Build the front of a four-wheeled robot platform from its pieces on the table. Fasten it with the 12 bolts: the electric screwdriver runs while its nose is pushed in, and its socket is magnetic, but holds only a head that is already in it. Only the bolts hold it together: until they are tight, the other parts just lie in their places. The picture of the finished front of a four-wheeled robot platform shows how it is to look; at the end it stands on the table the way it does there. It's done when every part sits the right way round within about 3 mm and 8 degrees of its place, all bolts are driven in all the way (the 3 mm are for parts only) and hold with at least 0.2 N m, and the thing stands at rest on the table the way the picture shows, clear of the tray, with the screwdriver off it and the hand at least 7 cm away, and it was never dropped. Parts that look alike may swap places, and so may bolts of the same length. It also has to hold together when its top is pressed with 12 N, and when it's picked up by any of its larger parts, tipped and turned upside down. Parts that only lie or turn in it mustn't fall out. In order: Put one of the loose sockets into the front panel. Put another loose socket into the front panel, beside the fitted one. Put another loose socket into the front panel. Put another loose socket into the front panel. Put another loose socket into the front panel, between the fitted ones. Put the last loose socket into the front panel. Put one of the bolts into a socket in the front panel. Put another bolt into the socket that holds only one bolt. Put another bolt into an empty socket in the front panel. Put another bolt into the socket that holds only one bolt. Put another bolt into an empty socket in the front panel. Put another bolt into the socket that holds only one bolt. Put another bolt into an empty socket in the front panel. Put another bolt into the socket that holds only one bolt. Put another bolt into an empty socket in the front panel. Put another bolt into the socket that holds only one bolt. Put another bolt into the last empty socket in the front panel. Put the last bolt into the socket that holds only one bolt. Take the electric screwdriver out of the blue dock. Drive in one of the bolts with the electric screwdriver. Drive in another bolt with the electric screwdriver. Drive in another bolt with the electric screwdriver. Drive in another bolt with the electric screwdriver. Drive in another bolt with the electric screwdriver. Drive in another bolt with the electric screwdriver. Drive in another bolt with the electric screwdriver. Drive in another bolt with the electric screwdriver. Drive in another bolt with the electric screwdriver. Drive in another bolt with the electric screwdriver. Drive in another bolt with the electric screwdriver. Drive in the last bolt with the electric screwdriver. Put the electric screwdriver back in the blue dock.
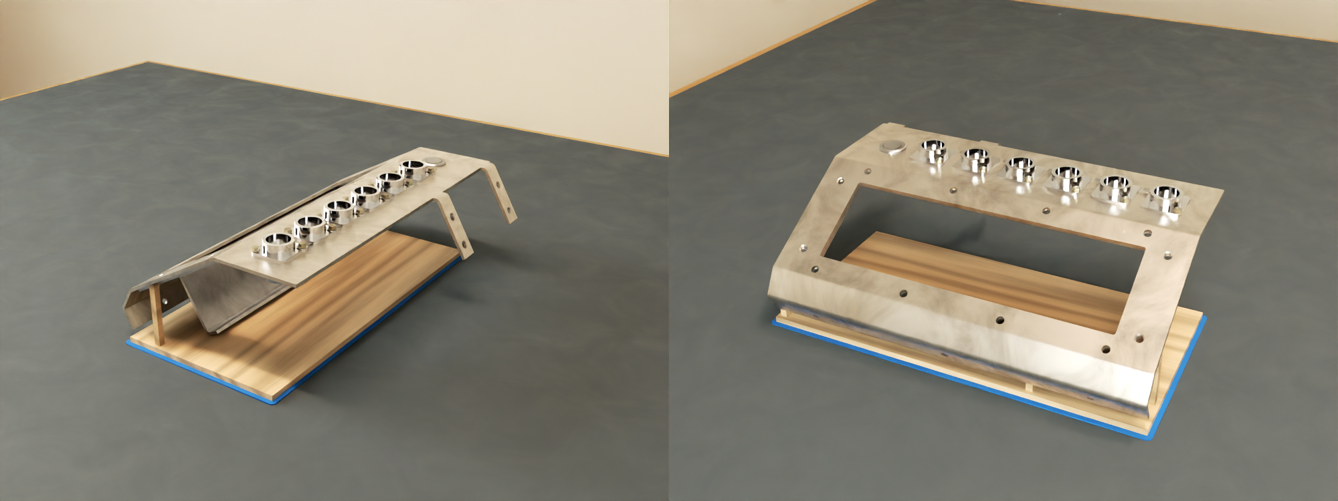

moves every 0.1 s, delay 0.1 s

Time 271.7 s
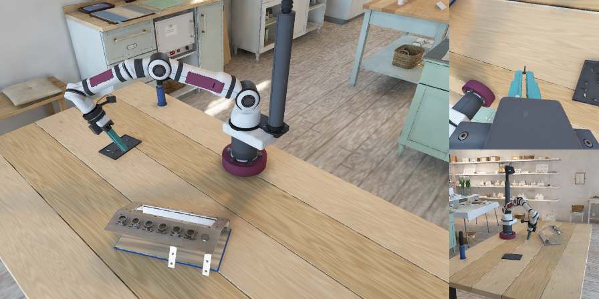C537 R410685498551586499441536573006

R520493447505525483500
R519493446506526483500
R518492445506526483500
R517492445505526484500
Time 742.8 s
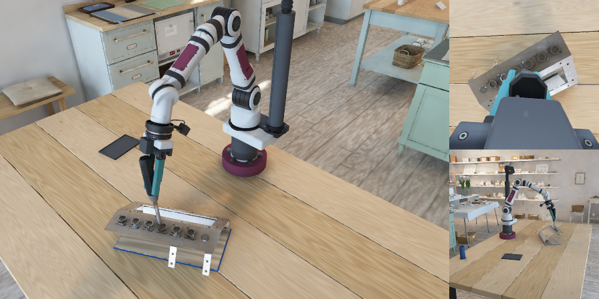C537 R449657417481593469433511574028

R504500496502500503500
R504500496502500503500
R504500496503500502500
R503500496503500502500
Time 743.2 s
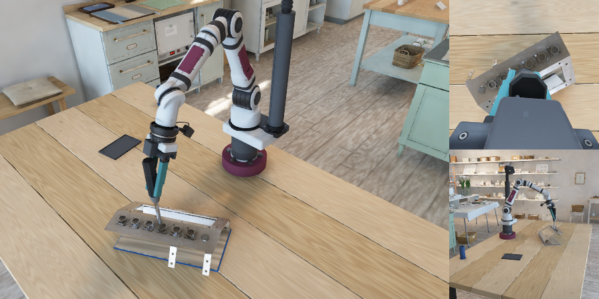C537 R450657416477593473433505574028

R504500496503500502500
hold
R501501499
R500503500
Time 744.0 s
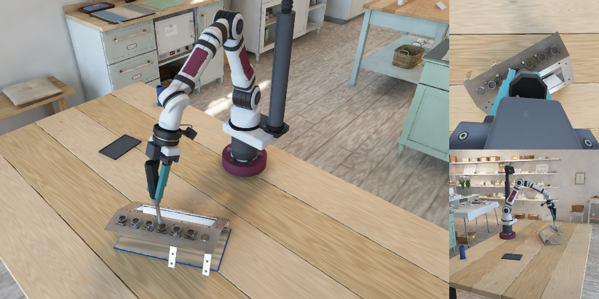C537 R451657415474594476433501574028

R501504500
R501504500
R500504500
hold
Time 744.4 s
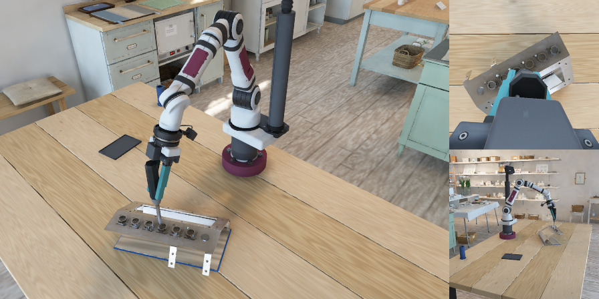C537 R451658415474593476433501574028

R500504500
R501504500
R501504500
hold
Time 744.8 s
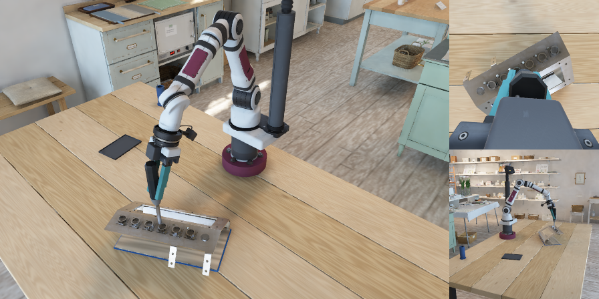C537 R451658415474593476433501574028

R500504500
hold
hold
hold
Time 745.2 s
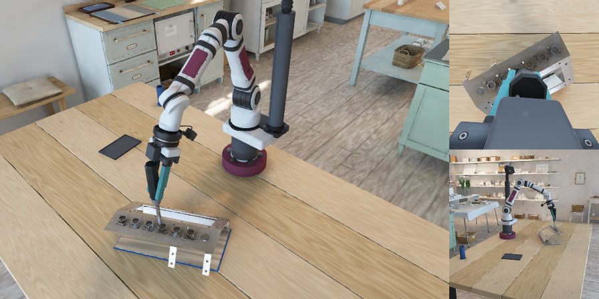C537 R451658415474594476433501574028

R500504501
R500505500
R501505500
hold
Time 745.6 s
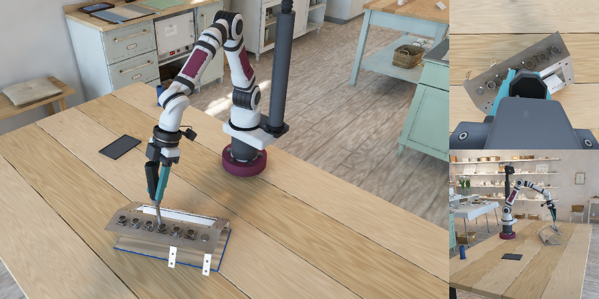C537 R451658415474594476433501574028

hold
hold
hold
hold
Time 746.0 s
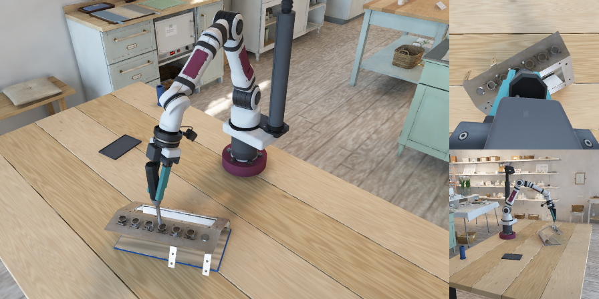C537 R451659415474593476433501574028

hold
R501504500
hold
hold
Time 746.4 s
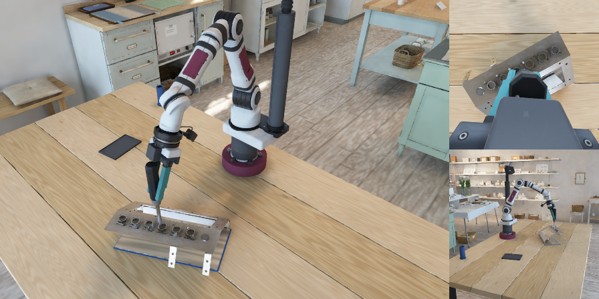C537 R451659415474593476433501574028

R501504500
hold
hold
hold
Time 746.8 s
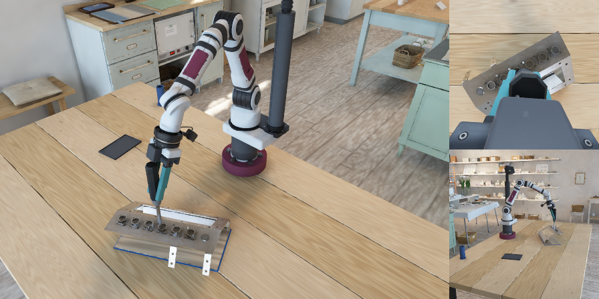C537 R451659415474593476433501574028

R502504501
hold
hold
hold
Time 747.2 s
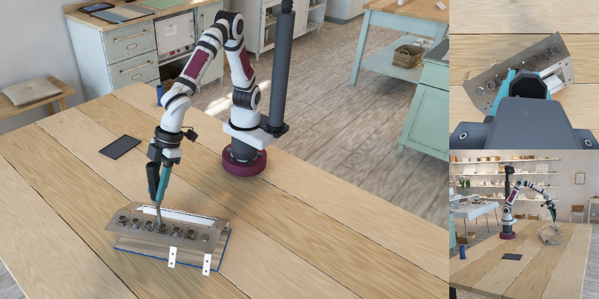C537 R451659415473593475433501574028

hold
hold
hold
hold
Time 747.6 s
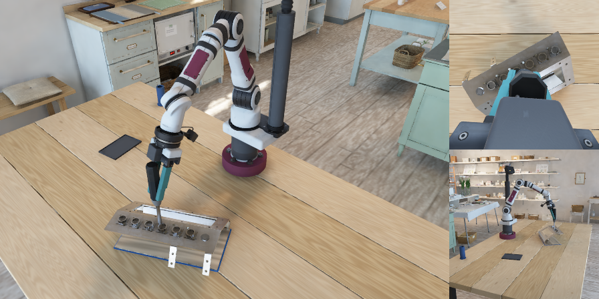C537 R451659415473593475433501574028

hold
hold
hold
hold
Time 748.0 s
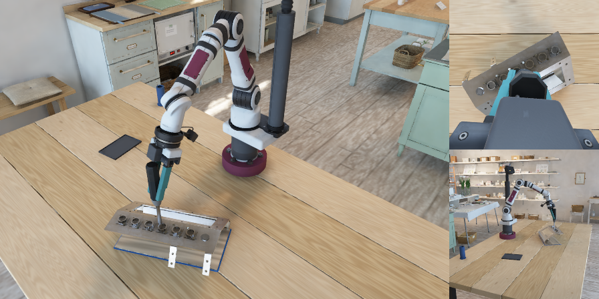C537 R451659415473593475433501574028

hold
hold
hold
hold
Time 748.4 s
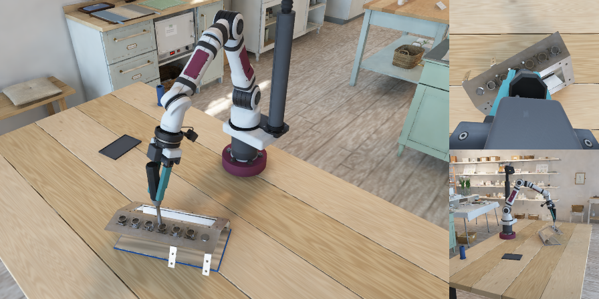C537 R451659415473593475433501574028

hold
hold
hold
hold
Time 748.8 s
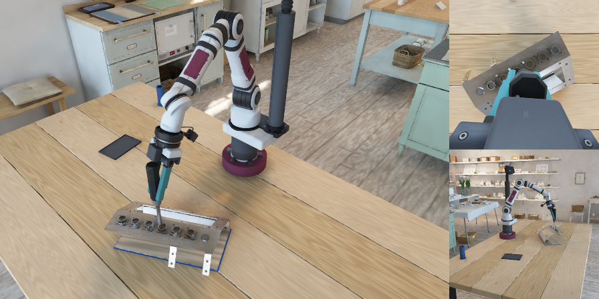C537 R451659415473593475433501574028

hold
hold
hold
hold
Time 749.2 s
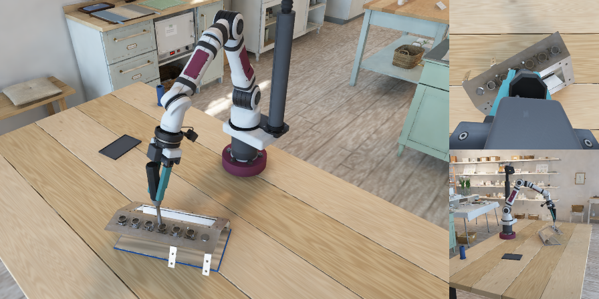C537 R451659415473593475433501574028

hold
hold
hold
hold
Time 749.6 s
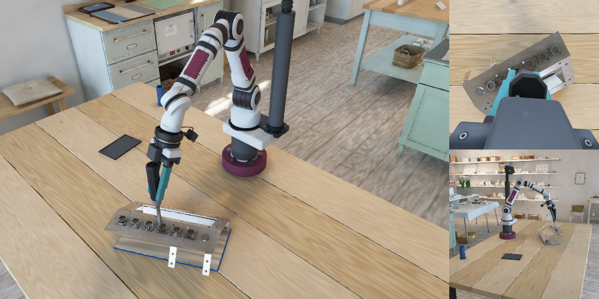C537 R451659415473593475433501574028

hold
hold
hold
hold
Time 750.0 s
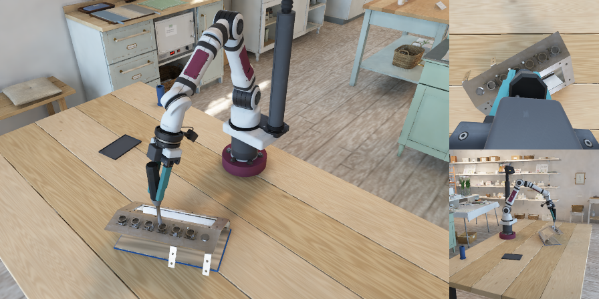C537 R451659415473593475433501574028

hold
hold
hold
hold
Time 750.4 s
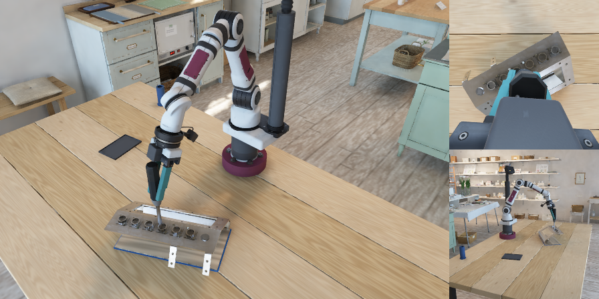C537 R451659415473593475433501574028

hold
hold
R501502500
R501495500
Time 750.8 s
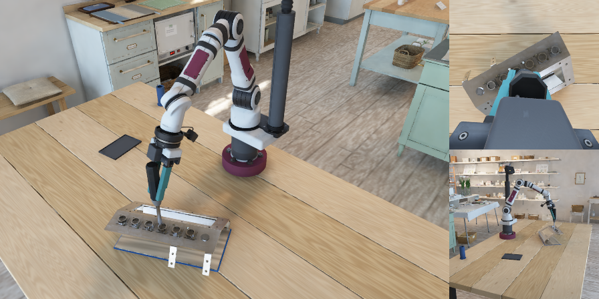C537 R451659415473593475433501574028

R502487499501500499500
R506485492503500501500
R510486482506500503500
R514492474509500506500
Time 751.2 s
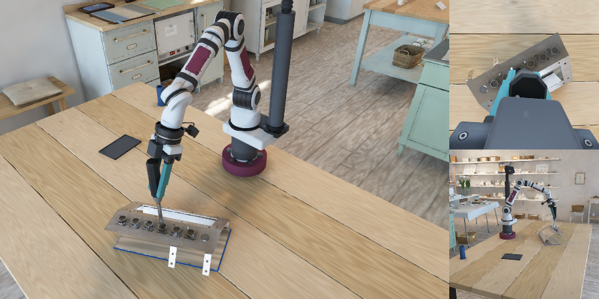C537 R454654412472594481433495574028

R515498471510499507500
R513500475508499507500
R510499481505499505500
R506499489
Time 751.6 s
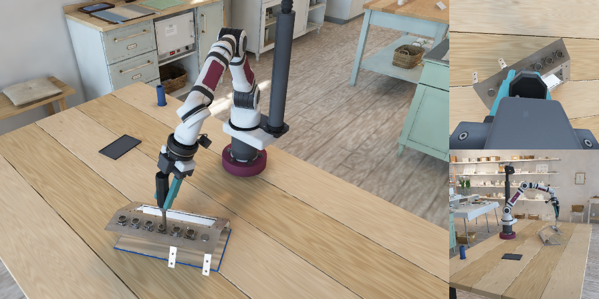C537 R459653402464593492434480572028

hold
hold
hold
hold
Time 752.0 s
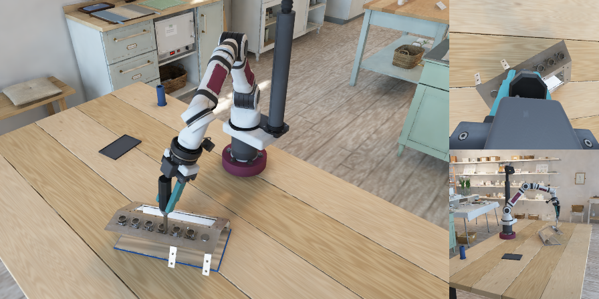C537 R460653401464593492434480572028

hold
hold
hold
hold
hold
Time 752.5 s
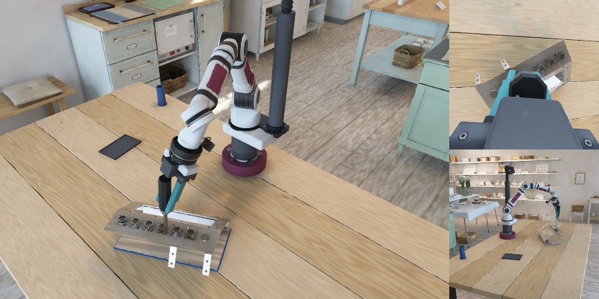C537 R460653401464593492433480572028

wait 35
R499500501
R499502502
R499504502
R499504503
R499504502
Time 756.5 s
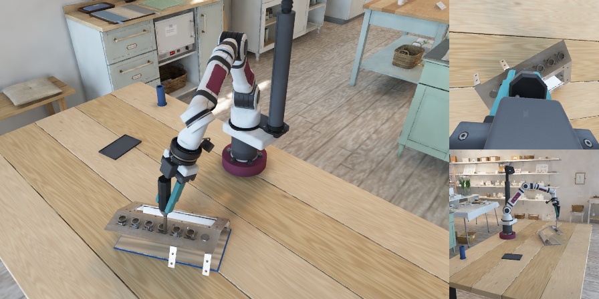C537 R459655401464593492433480572028

R500503501
R500503501
R501502501
R501501501
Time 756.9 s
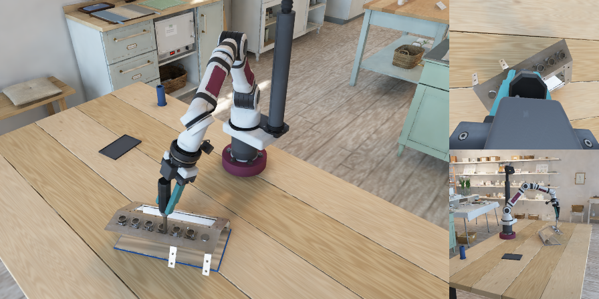C537 R459656402464593492434480572028

R501500500
R500500499
R500501499
hold
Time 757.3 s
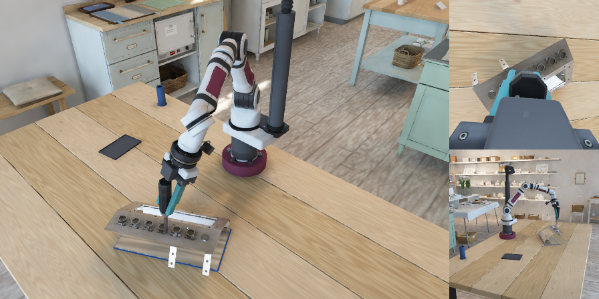C537 R459657402464593492434480572028

R501500500
R501500500
R500500501498500498500
R498499503497500497500
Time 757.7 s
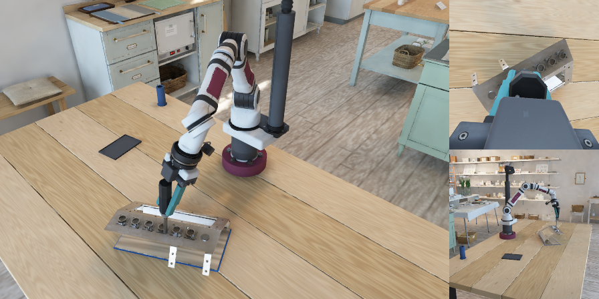C537 R459657402463593492434479572028

R498499504496500497500
R498499504496501497500
R498499504497501497500
R497499504497500497500
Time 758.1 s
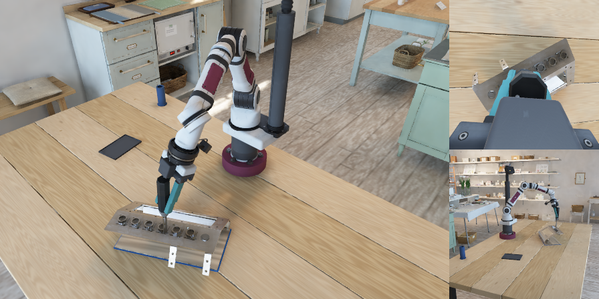C537 R458657404466593487433486573028

R497500504497500497500
R498500504497500498500
R498500505497500498500
R497500505497500498500
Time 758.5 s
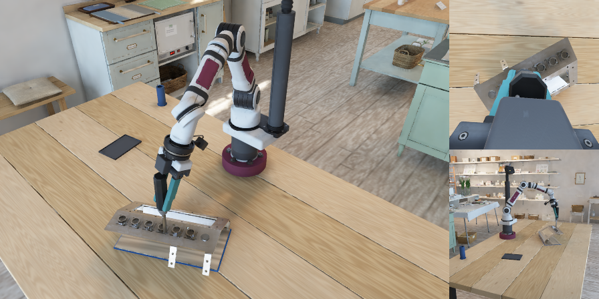C537 R457657405470594483433492574028

R497500505497500498500
R497500504498500498500
R497499505497500498500
R497499504498501498500
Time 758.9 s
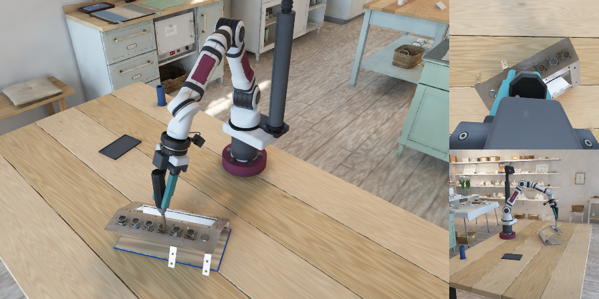C537 R456657407474594478432498574028

R499500502
R500501500
R501502500
hold
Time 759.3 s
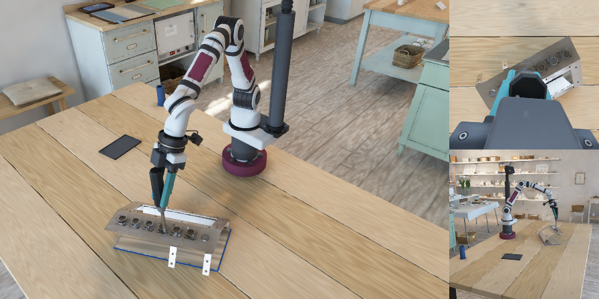C537 R455657407474594476433501574028

R500503500
R500504500
R500504500
R500504500
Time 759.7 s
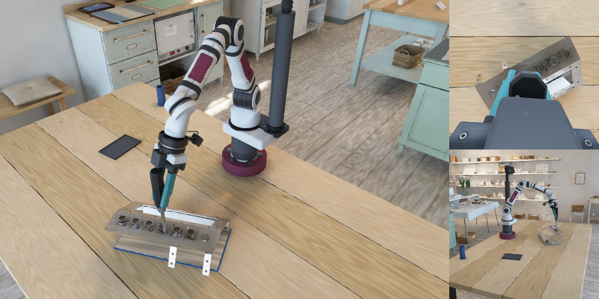C537 R456657407474594476433500574028

hold
R500504501
hold
hold
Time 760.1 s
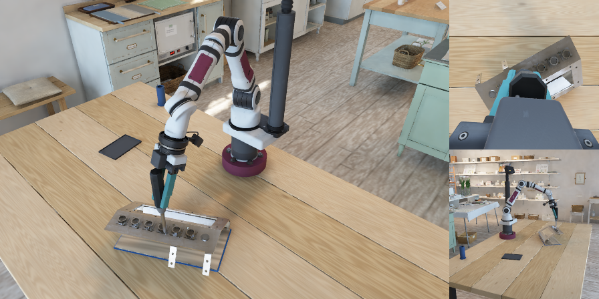C537 R456658407474594476433500574028

hold
hold
hold
R500504500
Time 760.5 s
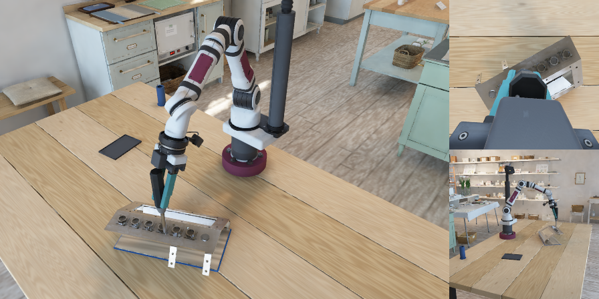C537 R456658407474594476433501574028

hold
hold
hold
R500504500
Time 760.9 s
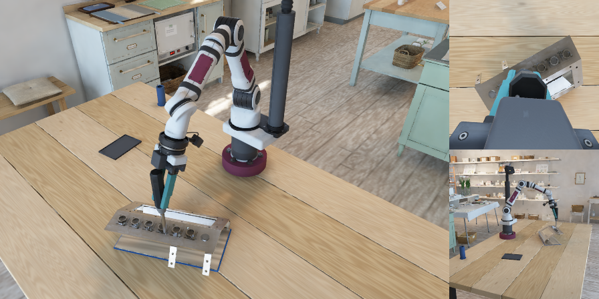C537 R456658407474594476433500574028

hold
hold
R499503500
hold
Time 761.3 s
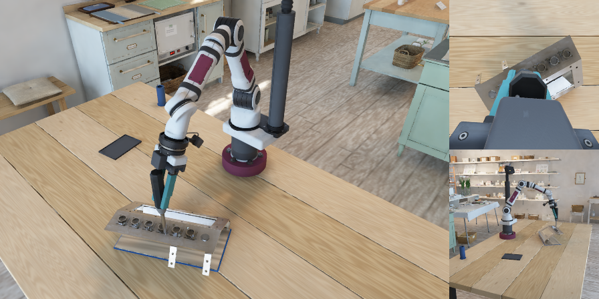C537 R456658407474594477433500574028

R499504500
hold
hold
hold
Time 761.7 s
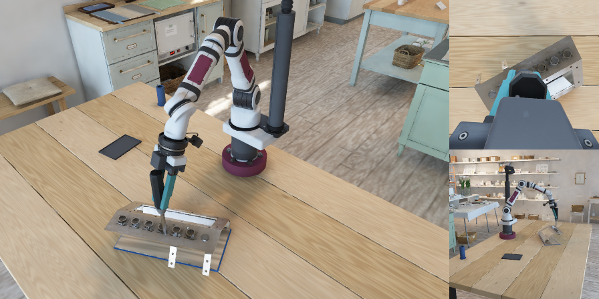C537 R455658407475594477433500574028

hold
hold
hold
hold
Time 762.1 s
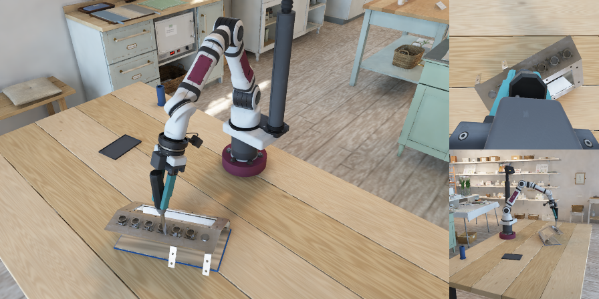C537 R455658407475594477433500574028

hold
R500503500
hold
R500504500
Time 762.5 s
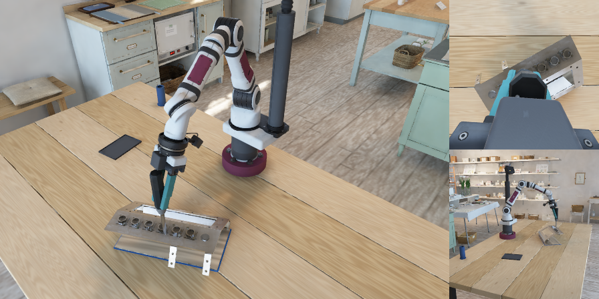C537 R456658407474594477433500574028

hold
hold
hold
hold
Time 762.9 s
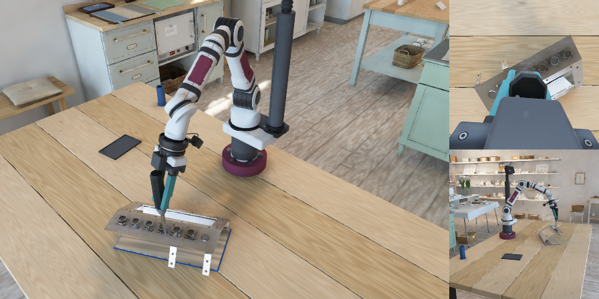C537 R456659407474594477433500574028

hold
hold
hold
hold
hold
